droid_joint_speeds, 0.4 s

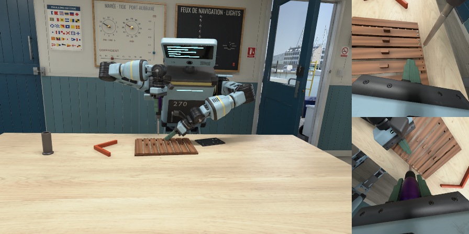R joints 147 52 -96 126 110 -92 14, 405 -208 945, 0 0 -100, 86 -50 0, 34. L joints 126 9 -113 94 120 -23 142, 441 -157 789, -13 -73 -67, -98 18 0, 0. Torso joints 309. Base. Camera 1620 -242 1194, -97 11 -23, 10 99 4

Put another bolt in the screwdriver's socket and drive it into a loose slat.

[-0.03, 0.01, -0.02, 0.02, -0.04, 0.02, 0.01, 1.00, 0.00, 0.00, 0.00, 0.00, 0.00, 0.00, 0.00, 1.00, 0.000, 0.000, 0.000, 0.000]
